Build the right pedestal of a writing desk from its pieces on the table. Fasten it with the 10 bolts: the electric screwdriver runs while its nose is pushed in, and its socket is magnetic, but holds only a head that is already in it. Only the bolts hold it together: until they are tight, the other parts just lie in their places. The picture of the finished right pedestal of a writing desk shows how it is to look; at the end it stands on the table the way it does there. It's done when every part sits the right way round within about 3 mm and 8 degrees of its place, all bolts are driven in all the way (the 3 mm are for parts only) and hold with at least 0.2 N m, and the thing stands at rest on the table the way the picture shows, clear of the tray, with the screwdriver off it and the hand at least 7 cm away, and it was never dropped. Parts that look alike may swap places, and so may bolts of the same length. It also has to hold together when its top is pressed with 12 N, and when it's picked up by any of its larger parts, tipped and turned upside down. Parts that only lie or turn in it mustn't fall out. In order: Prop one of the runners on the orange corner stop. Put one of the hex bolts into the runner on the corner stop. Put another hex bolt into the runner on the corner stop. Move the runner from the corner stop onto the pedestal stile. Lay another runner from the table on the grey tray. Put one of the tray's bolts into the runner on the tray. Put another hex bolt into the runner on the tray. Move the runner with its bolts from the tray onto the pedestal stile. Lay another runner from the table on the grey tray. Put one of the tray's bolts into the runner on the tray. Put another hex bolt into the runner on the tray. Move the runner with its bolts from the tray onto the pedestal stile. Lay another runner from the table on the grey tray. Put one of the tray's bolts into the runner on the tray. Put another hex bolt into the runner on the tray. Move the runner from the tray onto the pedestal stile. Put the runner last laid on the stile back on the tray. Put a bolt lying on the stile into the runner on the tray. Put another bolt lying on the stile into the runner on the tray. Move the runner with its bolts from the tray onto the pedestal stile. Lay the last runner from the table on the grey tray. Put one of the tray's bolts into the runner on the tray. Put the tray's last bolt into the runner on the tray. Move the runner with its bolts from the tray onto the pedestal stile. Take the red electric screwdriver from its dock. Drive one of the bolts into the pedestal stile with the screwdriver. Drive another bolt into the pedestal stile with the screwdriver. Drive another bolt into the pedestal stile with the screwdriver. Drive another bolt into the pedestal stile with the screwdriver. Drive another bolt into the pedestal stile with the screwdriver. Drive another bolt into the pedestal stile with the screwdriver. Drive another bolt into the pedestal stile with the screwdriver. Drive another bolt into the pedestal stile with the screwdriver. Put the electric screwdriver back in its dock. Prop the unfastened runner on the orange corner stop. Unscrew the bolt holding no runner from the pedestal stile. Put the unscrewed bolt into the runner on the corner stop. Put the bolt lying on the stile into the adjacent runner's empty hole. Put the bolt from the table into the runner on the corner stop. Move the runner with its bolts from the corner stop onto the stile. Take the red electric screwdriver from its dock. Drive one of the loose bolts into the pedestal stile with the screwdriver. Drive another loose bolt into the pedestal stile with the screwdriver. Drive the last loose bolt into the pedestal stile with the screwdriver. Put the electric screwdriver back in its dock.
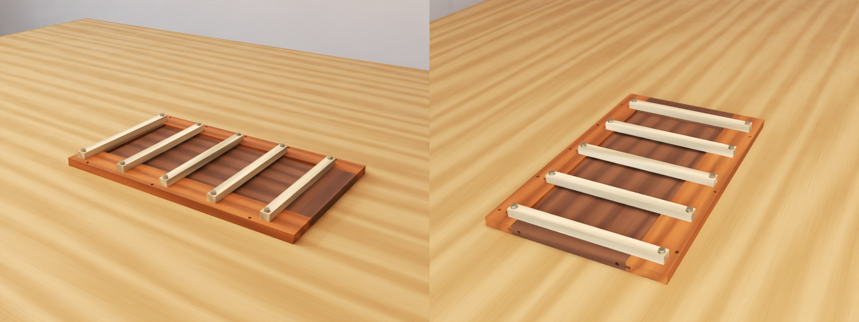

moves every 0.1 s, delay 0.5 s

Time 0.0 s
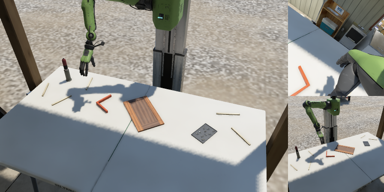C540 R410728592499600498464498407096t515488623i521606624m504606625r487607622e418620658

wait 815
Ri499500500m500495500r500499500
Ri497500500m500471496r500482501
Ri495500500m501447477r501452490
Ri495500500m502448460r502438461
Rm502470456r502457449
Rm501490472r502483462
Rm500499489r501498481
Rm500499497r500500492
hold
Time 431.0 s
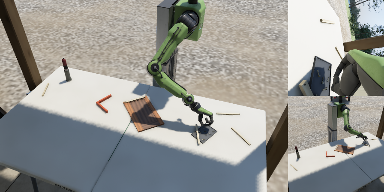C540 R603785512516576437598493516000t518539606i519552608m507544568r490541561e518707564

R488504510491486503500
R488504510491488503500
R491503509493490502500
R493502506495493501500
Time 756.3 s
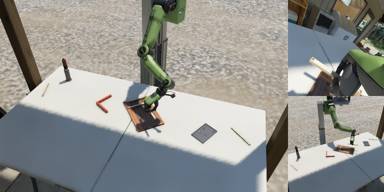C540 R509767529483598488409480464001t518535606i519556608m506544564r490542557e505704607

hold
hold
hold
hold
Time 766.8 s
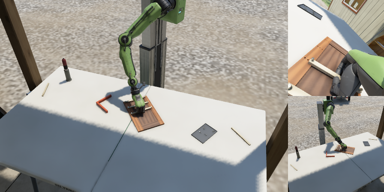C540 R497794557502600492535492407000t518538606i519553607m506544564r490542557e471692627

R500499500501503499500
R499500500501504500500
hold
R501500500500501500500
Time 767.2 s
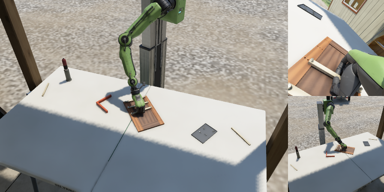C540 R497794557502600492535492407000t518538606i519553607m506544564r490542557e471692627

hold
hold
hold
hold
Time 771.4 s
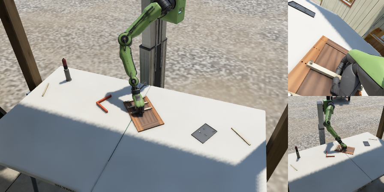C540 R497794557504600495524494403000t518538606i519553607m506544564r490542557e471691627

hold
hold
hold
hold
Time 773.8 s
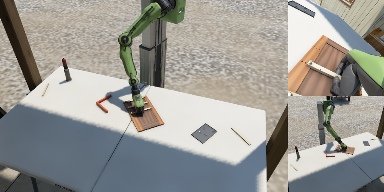C540 R497795557504600494524494403000t518538606i519553608m506544564r490542557e471692627

hold
hold
hold
hold
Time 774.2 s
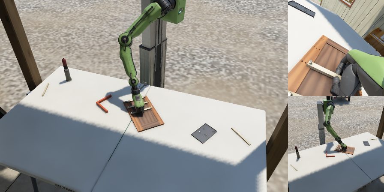C540 R497795557504600494524494403000t518538606i519553608m506544564r490542557e471692627

hold
hold
hold
hold
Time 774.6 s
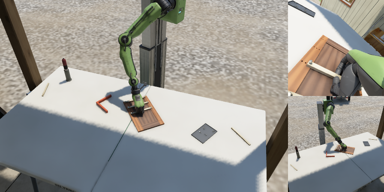C540 R497795557504600494524494403000t518538606i519553608m506544564r490542557e471692627

hold
hold
hold
hold
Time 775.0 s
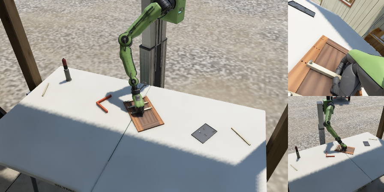C540 R497795557504600494524494403000t518538606i519553608m506544564r490542557e471692627

hold
Rt500503499i500497498
Rt500501499i500499499
Rt500499500i500501500
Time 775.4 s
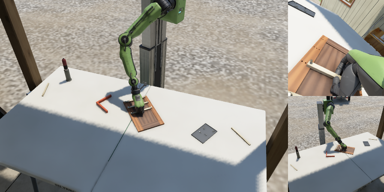C540 R497795557504600494524494403000t518538606i519553608m506544564r490542557e471692627

Rt500498500i500502500
Rt500497500i500503500
Rt500495501i499507500m500500502r500500501
Rm500499505r500499505
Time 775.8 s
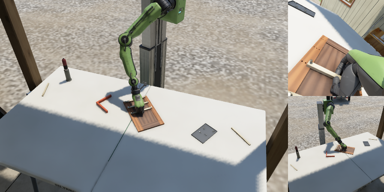C540 R497795557504600494524494403000t517538606i519553608m506544564r490542557e471692627

Rt500499500m500499507
Rt500499500i499503500m500500506r500499505
Rt500499500m500500505r500499504
hold
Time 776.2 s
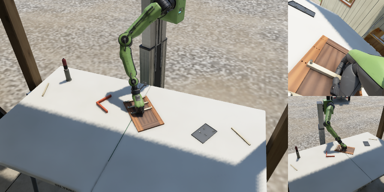C540 R497795557504600494524494403000t517535606i519556608m506544564r490542557e471692627

Rr500500502
Rt500499500i500501500r500500501
hold
R501499500
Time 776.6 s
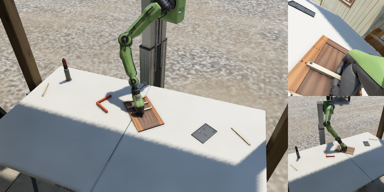C540 R497795557504600494524494403005t517533606i518561608m506543571r490541562e471692627

R500497500
R500495501i500499500
R500490501501500500500
R500482500502500501500
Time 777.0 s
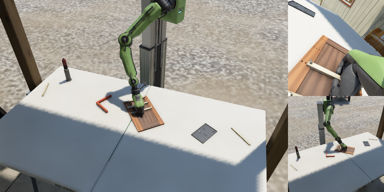C540 R497795557504600494524494403007t517531607i518563608m506543574r490540566e471692627

R500474500504500501500
R500470499505500502500
R501479500504500502500
R501491501
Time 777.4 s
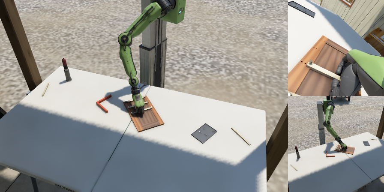C540 R497793557504600495524494403008t517531607i518563608m506543574r490540566e470689626

hold
hold
hold
hold
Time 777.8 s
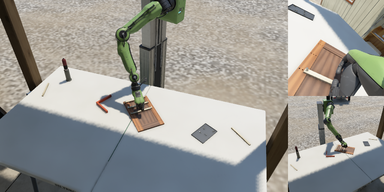C540 R497783557501600501524501403008t517531607i518563608m506543574r490540566e467674617

hold
hold
hold
hold
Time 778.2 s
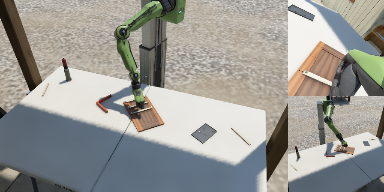C540 R497782557501600502524502403008t517530607i518563608m506543574r490540566e467673616

hold
hold
hold
hold
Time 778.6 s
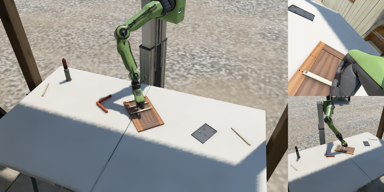C540 R497782557501600502524502403008t517530607i518563608m506543574r490540566e467673616

hold
hold
hold
hold
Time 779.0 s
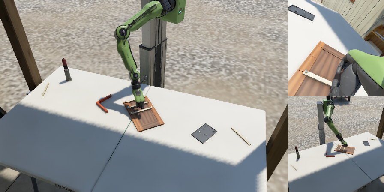C540 R497782557501600502524502403008t517530607i518563608m506543574r490540566e467673616

hold
hold
hold
hold
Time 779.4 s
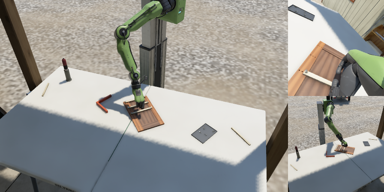C540 R497782557501600502524502403008t517530607i518563608m506543574r490540566e467673616

hold
hold
hold
hold
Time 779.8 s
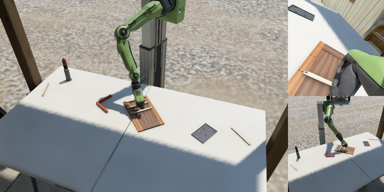C540 R497782557501600502524502403008t517531607i518563608m506543574r490540566e467673616

hold
hold
hold
hold
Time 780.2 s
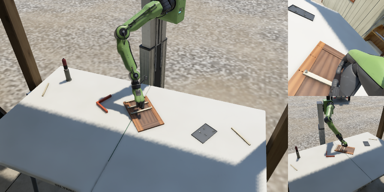C540 R497782557501600502524502403008t517531607i518563608m506543574r490540566e467673616

hold
hold
hold
hold
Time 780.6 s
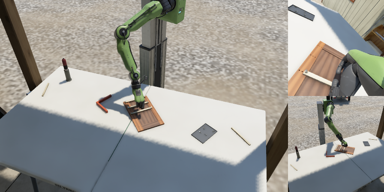C540 R497782557501600502524502403008t517530607i518563608m506543574r490540566e467673616

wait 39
R498499496499502501500
R496498490497504502500
R493497482495506503500
R490495476494509504500
R488494473492512505500
R487494472492514505500
R488495474492514503500
R489495477493513502500
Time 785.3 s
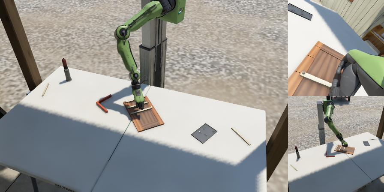C540 R496781554499600499520499402008t517530607i518563608m506543574r490540566e468675616

R492497482495510502500
R495497487496507501500
R497498492498504501500
hold
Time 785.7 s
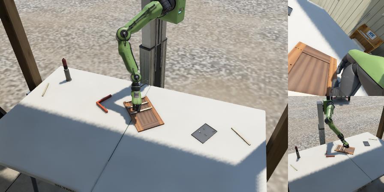C540 R490778542492599489502489401008t517530607i518563608m506543574r490540566e470679616

hold
hold
hold
hold
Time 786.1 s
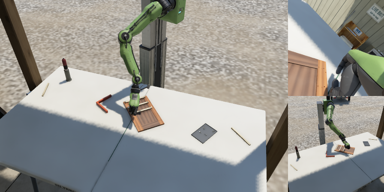C540 R486777535488598484489482402008t517530607i518563608m506543574r490540566e472682616

R501500500 B505500502
R504500499 B513500506
R508500497500499500500 B523500510
R512500496500498500500 B533500514
R513500496500498500500 B542501518
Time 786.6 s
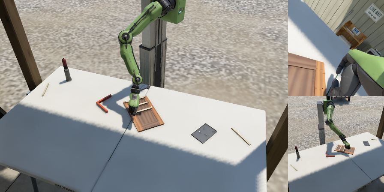C540 R486777534487598483489482402008t517530607i518563608m506543574r490540566e472683616

R513500496500498500500 B550501522
R511500497 B556501524
R508501498500499501500 B562501526
R508500498 B565502528
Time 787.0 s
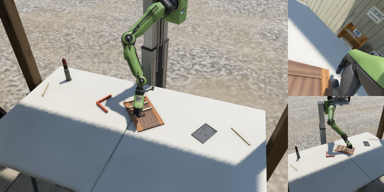C540 R500777527489598482492481402008t517530607i518563608m506543574r490540566e483684608

R506500499500499500500 B567502529
R505500499 B568502528
R501500500 B567502527
R499499501 B564502527
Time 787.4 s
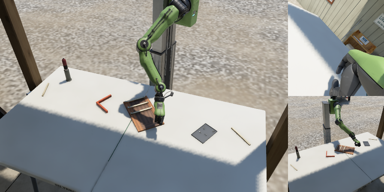C540 R536777508490598481502481402008t517530607i518563608m506543574r490540566e511686590

R498499501 B560502525
R496499501 B554501522
R493499501500501500500 B547501519
R491499501 B539501516
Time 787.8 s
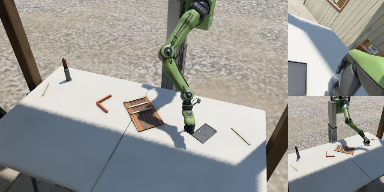C540 R580777491492598480511481403008t517530607i518563608m506543574r490540566e545687570

R491498501500501500500 B530501513
R489499502500502500500 B521500508
R488499502500502500500 B511500503
R487499501500502499500
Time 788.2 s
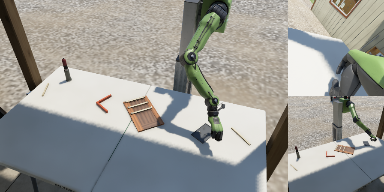C540 R613777479493598479518481403008t517530607i518563608m506543574r490540566e574686555

R490499500500502499500
R494499501500501500500
hold
R501500500
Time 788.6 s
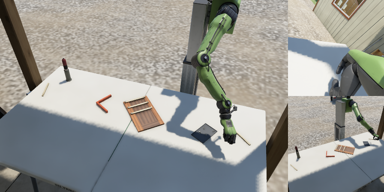C540 R623777475493598480518482403008t517531607i518563608m506543574r490540566e584684550

hold
hold
R498500500
R499500500
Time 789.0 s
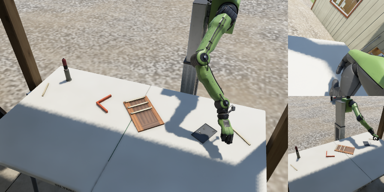C540 R620777476493598480516482403008t517530607i518563608m506543574r490540566e584683550

hold
hold
hold
hold
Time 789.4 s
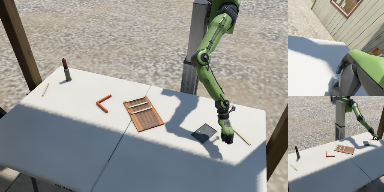C540 R619777476493598481516482403008t517530607i518563608m506543574r490540566e584683550

R502500501500501500500
R505500503499504499500
R510499507499508498500
R513499510499512497500
R514500511498514497500
R515501511498516497500
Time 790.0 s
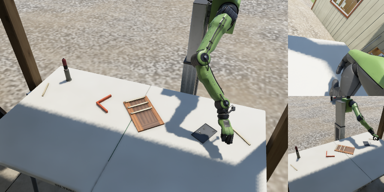C540 R619777476493598481516482403008t517531607i518563608m506543574r490540566e584683550

R515501510498517497500
R515501510499517497500
R515500511499517497500
R515499511500517497500
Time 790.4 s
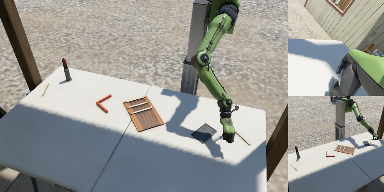C540 R624777479493598480502480402008t517530607i518563608m506543574r490540566e585687551

R515499510500517497500
R515499510500517497500
R514500511501517498500
R514500511502517499500
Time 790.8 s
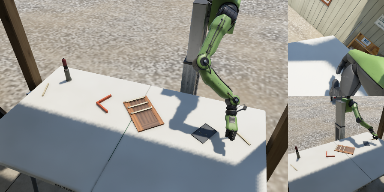C540 R630777483493598480476478405008t517530607i518563608m506543574r490540566e589695555

R514500510502517499500
R514500510502517499500
R514502511503517499500
R515503511503517499500
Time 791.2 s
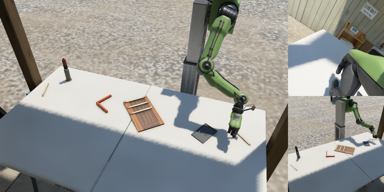C540 R636777488492598481452480415008t517531607i518563608m506543574r490540566e597703557

R516504512504517499500
R518506513504517499500
R518512513504515497500
R518520512503511496500
